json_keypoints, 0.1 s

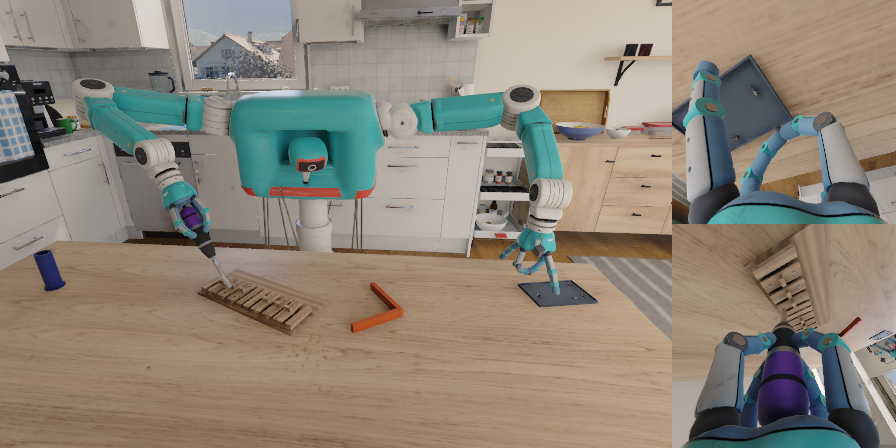R 389 -206 173, 24 49 -84, 5 85 52, 29, tips 0 -21 123, 20 0 122, 0 21 122, -21 0 122. L 296 603 45, 1 -5 -100, 45 -89 5, 0, tips 0 4 111, 84 0 118, 0 -5 111, -85 0 117. Base. Camera 1140 234 535, -91 -12 -40, -13 99 -2
{"right": {"points": [360.1, -265.7, 272.7, 387.9, -227.1, 159.9, 390.4, -185.7, 185.1], "thumb": [0.0, -20.8, 122.6], "index": [20.3, 0.0, 121.9], "middle": [0.0, 21.1, 122.1], "ring": [-20.8, 0.0, 122.3]}, "left": {"points": [295.0, 609.5, 165.1, 300.1, 594.3, 45.8, 291.1, 612.2, 44.8], "thumb": [0.0, 4.5, 110.6], "index": [84.0, 0.0, 117.8], "middle": [0.0, -4.9, 110.7], "ring": [-85.4, 0.0, 116.6]}, "base": [0.0, 0.0, 0.000]}

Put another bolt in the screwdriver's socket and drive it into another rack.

{"right": {"points": [359.8, -265.5, 273.4, 388.1, -220.5, 164.5, 389.8, -191.8, 182.0], "thumb": [0.5, 1.8, 110.1], "index": [-8.7, -3.0, 103.8], "middle": [-1.0, -9.9, 102.2], "ring": [9.1, -3.0, 103.2]}, "left": {"points": [298.4, 572.5, 171.7, 301.2, 544.0, 54.7, 296.7, 563.5, 51.6], "thumb": [0.0, 3.0, 109.3], "index": [84.4, 0.0, 117.4], "middle": [0.0, -1.4, 108.4], "ring": [-83.9, 0.0, 117.5]}, "base": [0.1, 0.0, -0.001]}
